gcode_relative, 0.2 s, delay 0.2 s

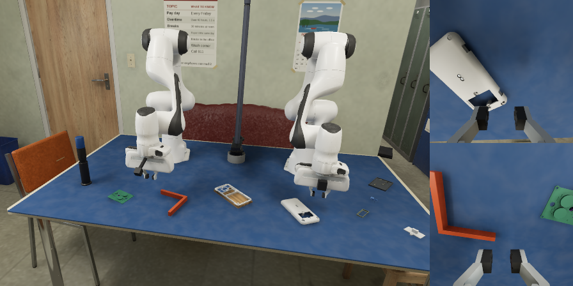R 499 -309 119, -1 0 -100, -6 -100 0, 21. L 445 374 90, 0 -1 -100, 7 100 -1, 30. Camera 1489 128 681, -92 -16 -36, -18 98 2

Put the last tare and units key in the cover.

T2 G91 G1 X-18.2 Y39.7 Z-0.1 A-0.3 B0.0 C4.2 S29.6
